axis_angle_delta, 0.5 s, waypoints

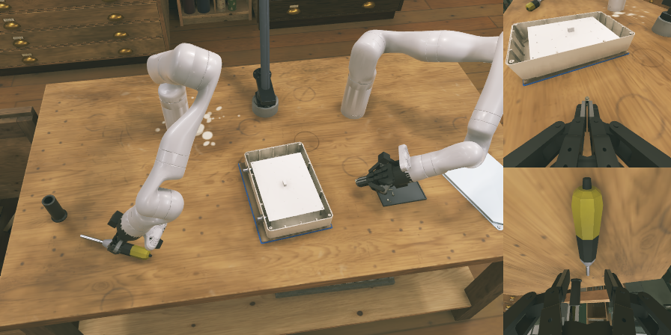R 533 -508 83, -24 -52 -82, 90 -43 1, 52. L 428 248 58, -25 -77 -59, -95 31 0, 2. Camera 1148 -214 1131, -61 8 -79, 14 99 0

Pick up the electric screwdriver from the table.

right position: 0.0 -0.1 -0.4; rotation: -0.68 -0.57 0.46 0.5
left position: -0.5 -2.0 0.2; rotation: -0.47 0.06 0.88 17.8; gripper: 0.0
